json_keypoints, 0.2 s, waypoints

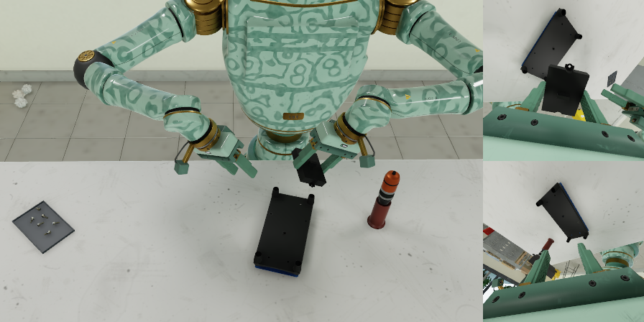R 432 -151 997, 0 58 -81, -58 -66 -47, 54. L 415 10 993, -1 -51 -86, 20 -84 50, 64. Base. Camera 1143 -168 1772, -69 2 -72, 1 100 1
{"right": {"points": [432.2, -220.6, 1094.4, 453.2, -125.9, 1014.6, 410.4, -175.1, 979.4]}, "left": {"points": [416.3, 70.9, 1096.5, 423.4, -26.1, 1014.5, 406.8, 45.2, 972.3]}, "base": [0.0, 0.0, 0.000]}

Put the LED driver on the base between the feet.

{"right": {"points": [429.9, -244.3, 1051.4, 438.1, -192.9, 938.7, 420.3, -253.0, 927.9]}, "left": {"points": [413.8, 32.5, 1069.3, 402.1, -34.9, 964.0, 423.8, 33.4, 944.1]}, "base": [-0.1, -0.1, 0.000]}
